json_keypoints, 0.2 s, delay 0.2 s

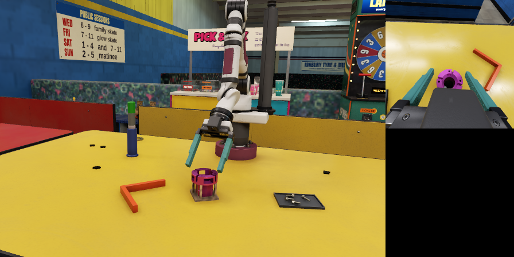R 443 -6 93, 70 -9 -70, -12 -99 0, 80. Camera 1145 196 340, -93 -31 -20, -32 95 2
{"arm": {"points": [358.5, 4.4, 177.6, 449.2, 43.3, 93.0, 436.9, -55.9, 93.2]}}

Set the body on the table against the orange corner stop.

{"arm": {"points": [359.8, 3.5, 162.2, 450.8, 41.7, 77.7, 437.7, -57.5, 77.9]}}
